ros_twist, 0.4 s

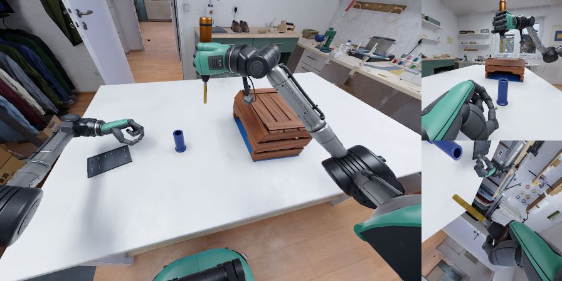R 655 -118 1081, 99 1 -12, -2 99 -15, 0, tips 35 64 102, 20 38 67, 6 36 67, -9 33 63, -22 31 60. L 579 138 826, -45 -63 -64, -48 77 -42, 0, tips 18 -39 106, 20 -52 108, 6 -44 65, -10 -43 57, -21 -41 52. Base. Head -14 37. Camera 163 -21 1243, 65 -19 -74, -23 -97 4

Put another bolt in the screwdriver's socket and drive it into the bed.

right_twist: {linear: {x: 0.023, y: 0.215, z: -0.038}, angular: {x: 0.00, y: 0.00, z: 0.00}}
right_gripper: {position: 0.000}
right_thumb: {thumb_x: 0.000, thumb_y: 0.000, thumb_z: 0.000}
right_index: {index_x: 0.000, index_y: 0.000, index_z: 0.000}
right_middle: {middle_x: 0.000, middle_y: 0.000, middle_z: 0.000}
right_ring: {ring_x: 0.000, ring_y: 0.000, ring_z: 0.000}
right_little: {little_x: 0.000, little_y: 0.000, little_z: 0.000}
left_twist: {linear: {x: 0.023, y: -0.002, z: 0.046}, angular: {x: -0.50, y: 0.48, z: 0.63}}
left_gripper: {position: 0.000}
left_thumb: {thumb_x: 0.000, thumb_y: 0.000, thumb_z: 0.000}
left_index: {index_x: 0.000, index_y: 0.000, index_z: 0.000}
left_middle: {middle_x: 0.000, middle_y: 0.000, middle_z: 0.000}
left_ring: {ring_x: 0.000, ring_y: 0.000, ring_z: 0.000}
left_little: {little_x: 0.000, little_y: 0.000, little_z: 0.000}
cmd_vel: {linear: {x: 0.000, y: 0.000}, angular: {z: 0.000}}
head: {pan: 0.00, tilt: 0.00}
